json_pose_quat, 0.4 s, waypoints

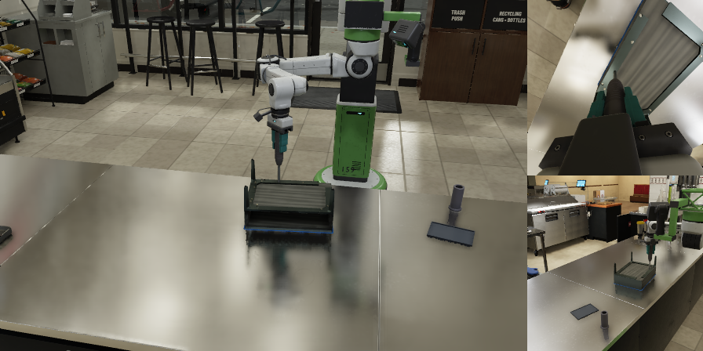R 705 -266 230, 1 0 -100, 69 72 1, 33. Base. Camera 2366 3 965, -87 -17 -45, -19 98 -1
{"arm": {"position": [0.705, -0.266, 0.230], "rotation": [0.004, 0.374, 0.927, 0.001], "gripper": 0.033}, "base": [0.000, 0.000, 0.000]}

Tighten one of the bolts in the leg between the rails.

{"arm": {"position": [0.704, -0.266, 0.232], "rotation": [0.004, 0.375, 0.927, -0.001], "gripper": 0.022}}
